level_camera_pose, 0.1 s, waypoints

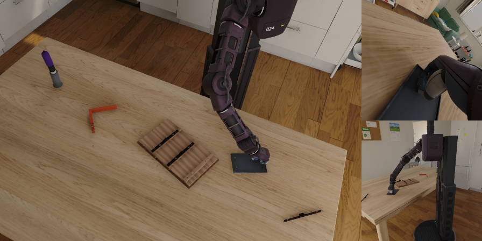R 412 1208 740, 0 100 0, 99 0 11, 0, tips 15 34 89, 16 45 90, 5 36 60, -8 34 54, -18 33 49. Base. Camera 1208, 4 79 62, 100 -6 0
R603802435500600500599500511000t500500500i500500500m500500500r500500500l500500500 B500500500

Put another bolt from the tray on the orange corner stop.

R603802435501600500599499511000t501505498i501495498m500500497r500500497l501501497
